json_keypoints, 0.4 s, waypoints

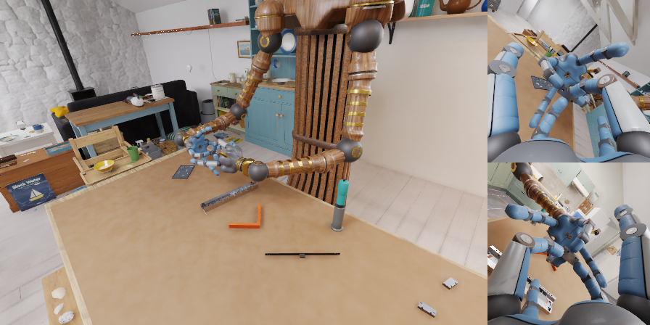R 583 -186 241, 1 100 3, 100 -1 -1, 33, tips 0 -26 163, 116 0 177, 0 26 163, -117 0 177. L 582 -180 242, 0 -100 0, 0 0 100, 14, tips 0 16 163, 116 0 177, 0 -17 163, -116 0 177. Base. Camera 1161 658 737, -59 -65 -49, -71 70 -7
{"right": {"points": [581.9, -305.5, 236.9, 556.6, -185.3, 240.7, 609.4, -185.8, 240.4], "thumb": [0.0, -26.4, 163.4], "index": [116.5, 0.1, 177.0], "middle": [0.1, 26.0, 163.3], "ring": [-117.2, 0.0, 176.7]}, "left": {"points": [582.2, -59.8, 242.7, 582.2, -179.8, 259.6, 582.2, -179.8, 225.4], "thumb": [0.0, 16.4, 163.3], "index": [115.7, 0.0, 176.9], "middle": [-0.3, -17.4, 163.4], "ring": [-115.8, 0.0, 177.1]}, "base": [0.0, 0.0, 0.000]}

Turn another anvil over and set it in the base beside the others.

{"right": {"points": [582.0, -305.5, 237.0, 564.0, -185.4, 240.7, 602.0, -185.7, 240.5], "thumb": [0.0, -16.6, 156.3], "index": [115.4, 0.1, 177.5], "middle": [0.3, 9.8, 152.7], "ring": [-115.5, 0.0, 177.4]}, "left": {"points": [582.3, -59.8, 242.8, 582.3, -179.8, 271.4, 582.3, -179.7, 213.7], "thumb": [0.0, 29.9, 163.3], "index": [135.7, 0.0, 165.9], "middle": [-0.3, -29.7, 163.3], "ring": [-132.8, 0.0, 168.1]}, "base": [0.1, 0.0, 0.000]}
